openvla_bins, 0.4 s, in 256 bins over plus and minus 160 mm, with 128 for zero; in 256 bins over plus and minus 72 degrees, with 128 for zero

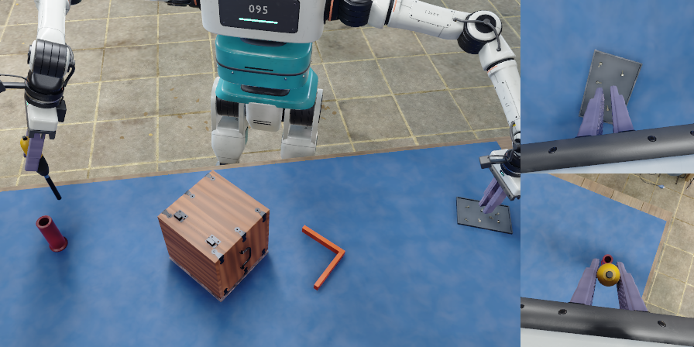R -495 -31 985, -42 69 58, -37 -72 59, 30. L 630 90 1269, -1 62 78, -20 -77 61, 13. Base. Camera 1091, 1 -63 -78

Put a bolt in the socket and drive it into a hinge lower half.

196 105 125 128 123 121 0 126 133 130 128 87 77 18 128 128 128
